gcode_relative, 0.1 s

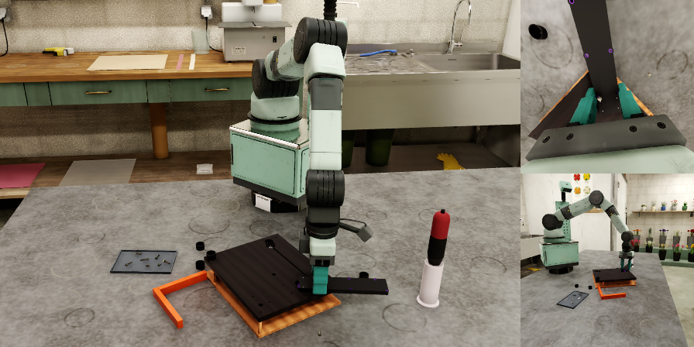R 369 376 66, -1 -1 -100, 80 60 -1, 41. Camera 1141 840 712, -71 -58 -40, -63 78 0

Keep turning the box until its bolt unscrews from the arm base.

G91 G1 X-0.2 Y0.3 Z0.0 A-0.2 B0.4 C2.5 S30.7
